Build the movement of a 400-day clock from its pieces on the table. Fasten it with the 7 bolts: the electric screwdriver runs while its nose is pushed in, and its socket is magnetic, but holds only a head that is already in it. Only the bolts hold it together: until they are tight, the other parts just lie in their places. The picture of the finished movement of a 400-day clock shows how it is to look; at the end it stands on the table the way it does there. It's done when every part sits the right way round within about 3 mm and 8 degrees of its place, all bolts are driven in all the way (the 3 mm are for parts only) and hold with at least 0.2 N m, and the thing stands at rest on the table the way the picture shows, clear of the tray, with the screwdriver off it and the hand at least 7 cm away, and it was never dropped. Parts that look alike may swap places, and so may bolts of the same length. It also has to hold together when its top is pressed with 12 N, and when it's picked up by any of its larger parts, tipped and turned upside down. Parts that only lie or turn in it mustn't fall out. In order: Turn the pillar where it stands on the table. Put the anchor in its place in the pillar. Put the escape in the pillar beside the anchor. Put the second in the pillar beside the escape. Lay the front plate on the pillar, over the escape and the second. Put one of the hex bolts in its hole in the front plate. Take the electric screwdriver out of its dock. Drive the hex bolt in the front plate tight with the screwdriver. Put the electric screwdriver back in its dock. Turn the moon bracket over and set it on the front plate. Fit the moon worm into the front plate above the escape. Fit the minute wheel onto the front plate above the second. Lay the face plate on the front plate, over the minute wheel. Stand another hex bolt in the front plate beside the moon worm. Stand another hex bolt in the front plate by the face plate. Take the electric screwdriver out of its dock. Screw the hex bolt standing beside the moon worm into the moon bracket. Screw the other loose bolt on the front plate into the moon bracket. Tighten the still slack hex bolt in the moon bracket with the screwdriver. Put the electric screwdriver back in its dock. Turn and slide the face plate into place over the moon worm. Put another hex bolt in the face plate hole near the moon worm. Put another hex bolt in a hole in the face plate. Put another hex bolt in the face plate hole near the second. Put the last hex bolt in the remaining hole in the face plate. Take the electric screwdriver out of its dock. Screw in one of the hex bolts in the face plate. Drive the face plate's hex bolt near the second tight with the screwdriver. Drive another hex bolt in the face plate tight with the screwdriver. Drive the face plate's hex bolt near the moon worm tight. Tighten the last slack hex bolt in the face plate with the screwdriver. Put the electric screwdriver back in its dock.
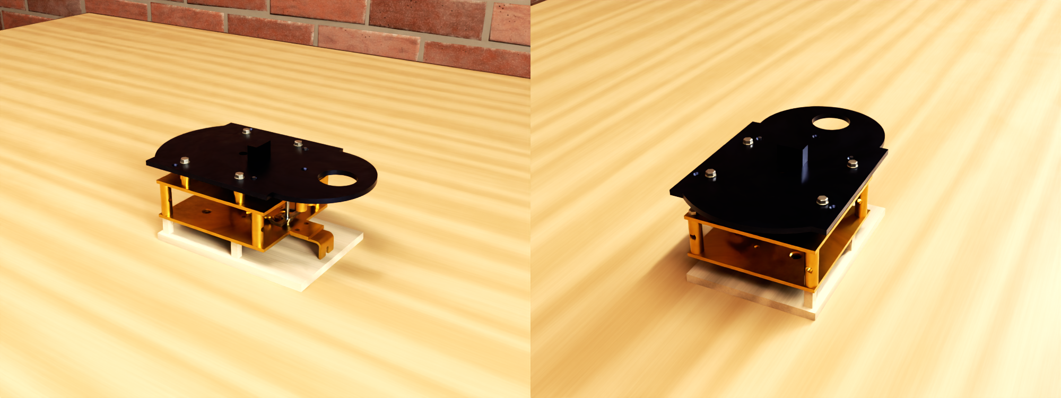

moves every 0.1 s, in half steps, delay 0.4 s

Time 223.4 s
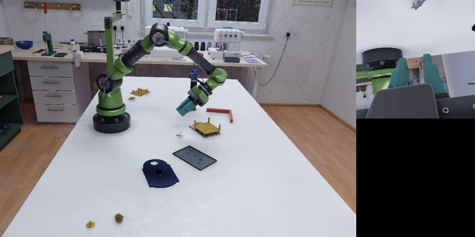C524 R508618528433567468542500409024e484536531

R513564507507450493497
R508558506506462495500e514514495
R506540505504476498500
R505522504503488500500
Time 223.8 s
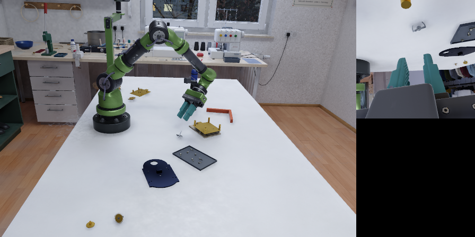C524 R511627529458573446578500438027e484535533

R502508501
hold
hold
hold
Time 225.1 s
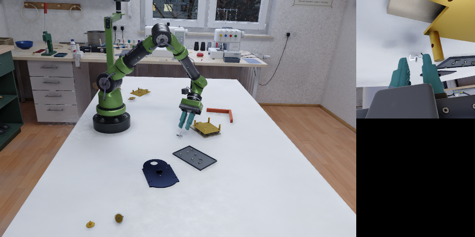C524 R513637530471575441590500456022e486538533

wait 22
R500500500500500500496
R496506495500500497500
R492516487501498496500
R490522483501498496500
R491520486500498497496
R495512489
hold
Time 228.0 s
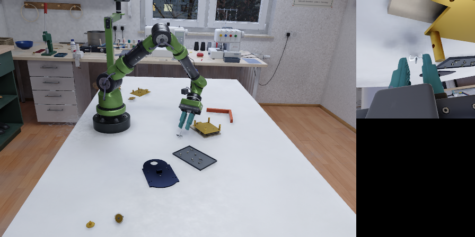C524 R512638529472576441590499456022e486537532

R500502500
R500502500500500500496
R500500500
R500500500500500500497
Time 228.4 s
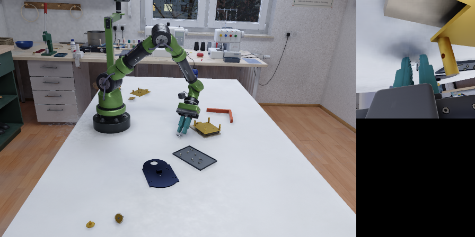C524 R511641527474576440590497457014e486538531

hold
R500500500500500500497
hold
hold
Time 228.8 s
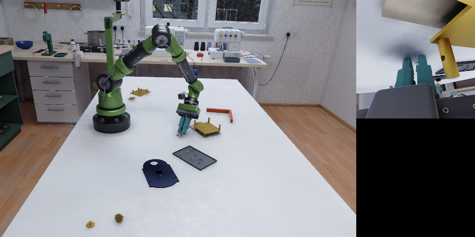C524 R511641526474576440590497457004e486538531

hold
hold
R500500500500500500506
hold
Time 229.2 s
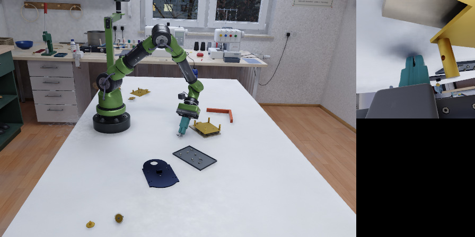C524 R511641526474576440590497457001e486538531

hold
hold
hold
hold
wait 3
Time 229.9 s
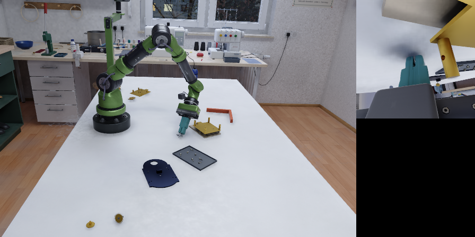C524 R511641526474576440590497457002e486538531

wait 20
R500498500
R502492501
R502482501
R502472501
R502462504503508500500
R504452508508522496500
R509446514511536491500
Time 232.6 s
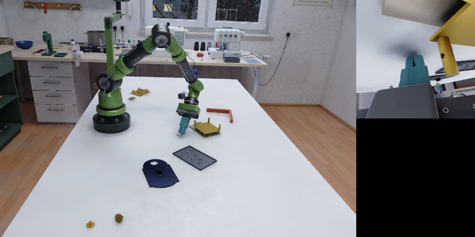C524 R511640527474576440590497457002e485537531

R513446519514544488500e474482481
R516456522515550486500
R518466520516554485500
R521476522514556481500
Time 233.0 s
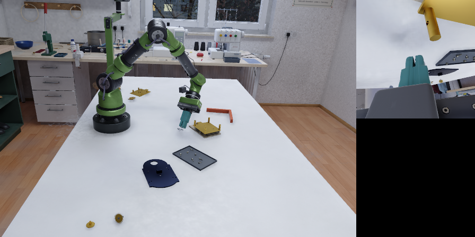C524 R512631528470579447585497447002e479532531

R524486522514558478500
R525494520512558477500
R525500520508558476500
R525502520505556476500
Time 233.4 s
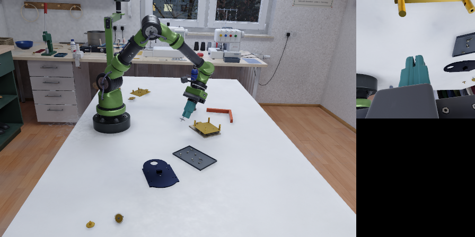C524 R515622532463588469558496419002e475529527

R524504518505554476500
R525502516502554477500e482490494
R524500515498556476500
R525502516496556475500
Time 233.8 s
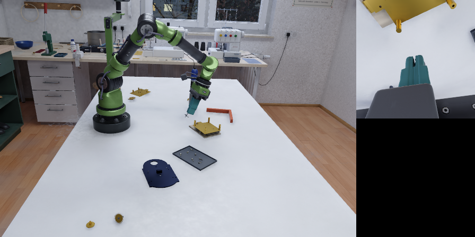C524 R520621537471595490517495402002e472528524

R527502514493558475500
R528504513490560476500
R526506512489558477500
R525508510488554479500
